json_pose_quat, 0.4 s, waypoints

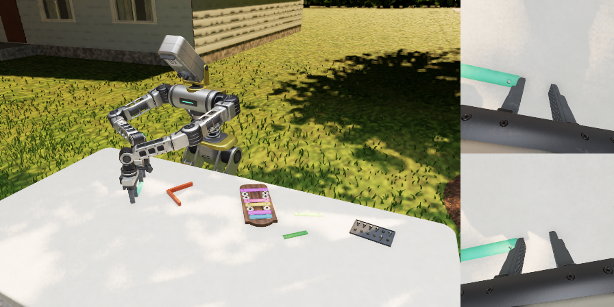R 422 -63 13, 0 0 -100, -82 -58 0, 40. L 570 44 14, -1 0 -100, 82 58 -1, 40. Base. Camera 1380 1130 835, -74 -51 -43, -56 83 -2
{"right": {"position": [0.422, -0.063, 0.013], "rotation": [0.000, 0.888, -0.460, 0.001], "gripper": 0.040}, "left": {"position": [0.570, 0.044, 0.014], "rotation": [0.002, -0.459, -0.888, 0.002], "gripper": 0.040}, "base": [0.000, 0.000, 0.000]}

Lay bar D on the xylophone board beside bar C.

{"right": {"position": [0.427, -0.059, 0.013]}, "left": {"position": [0.565, 0.041, 0.014]}}
